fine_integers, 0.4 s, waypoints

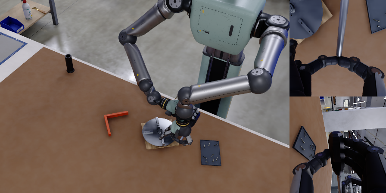R 386 31 136, 8 100 0, -1 0 100, 23, tips 0 -22 145, 23 19 146, 0 19 146, -23 18 147. L 556 32 131, 1 0 -100, 3 100 0, 0, tips 0 9 129, 23 -84 142, 0 -6 131, -23 -85 142. Base. Camera 1499 333 1477, -61 -32 -73, -48 88 2
38636,3143,13569,801,21751,21784,2265,0,-2165,14510,2303,1901,14620,0,1870,14574,-2303,1832,14667,55608,3171,13143,418,31359,-22,0,0,880,12878,2303,-8435,14187,0,-553,13065,-2303,-8460,14178,0,0,0

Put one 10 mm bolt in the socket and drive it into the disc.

38796,3098,13620,783,21726,21745,764,0,534,13311,2303,289,14046,0,671,14174,-2303,468,14196,54890,3203,13086,425,31394,-21,8,0,652,12739,2303,-8427,14193,0,-173,12855,-2303,-8427,14196,1,7,1
